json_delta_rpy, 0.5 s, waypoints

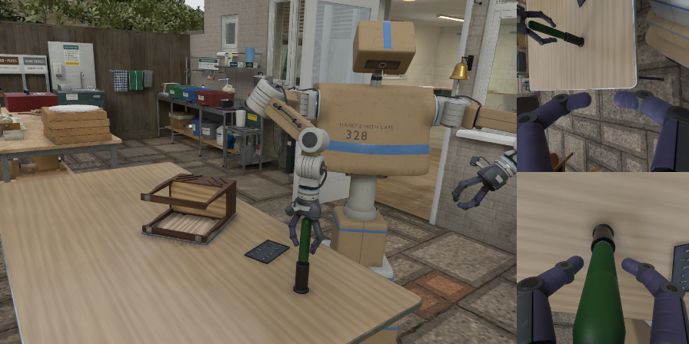R 426 -242 146, 1 0 -100, -71 -71 0, 44, tips 0 -31 146, 0 30 147. L 384 178 281, 0 -70 -71, -50 62 -61, 23, tips 0 20 130, 0 -20 130. Base. Camera 1455 -330 654, -96 -5 -28, -6 100 4

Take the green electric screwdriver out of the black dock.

{"right": {"position": {"x": 0.6, "y": 0.8, "z": -3.5}, "grip": 0.13, "thumb": {"thumb_x": 0.0, "thumb_y": 13.2, "thumb_z": -3.0}, "index": {"index_x": 0.0, "index_y": -18.0, "index_z": -4.5}}, "left": {"position": {"x": -0.1, "y": 0.0, "z": 0.0}, "thumb": {"thumb_x": 0.0, "thumb_y": -0.2, "thumb_z": 0.1}, "index": {"index_x": 0.0, "index_y": -0.1, "index_z": -0.1}}}
